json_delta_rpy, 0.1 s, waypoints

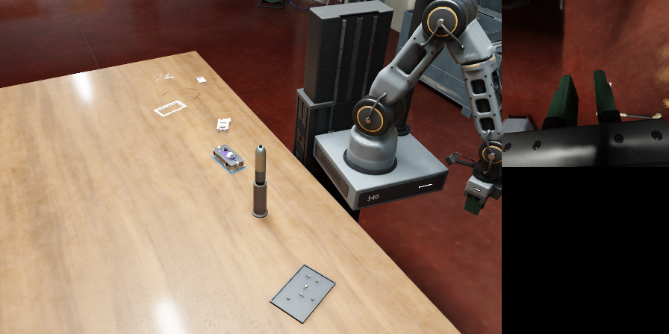R 319 173 103, -1 0 -100, -48 88 1, 22. Base. Camera 1000 -668 934, -75 24 -61, 30 95 0

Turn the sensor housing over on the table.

{"arm": {"position": {"x": 13.2, "y": -21.8, "z": 0.2}, "rotation": {"roll": 0.0, "pitch": 0.0, "yaw": -3.8}}, "base": {"forward": -0.2, "left": 0.1, "turn_left": -7.7}}
